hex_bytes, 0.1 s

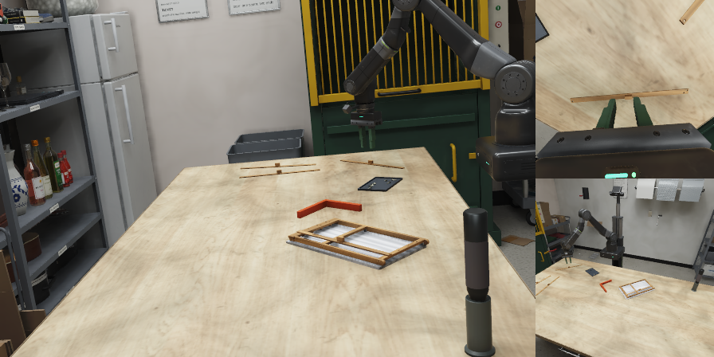R 315 474 2316, 0 100 0, -64 0 76, 30. Base. Camera 1312, -3 24 97, 99 11 0

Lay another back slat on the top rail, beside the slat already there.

7E7819832800800800B90800800800
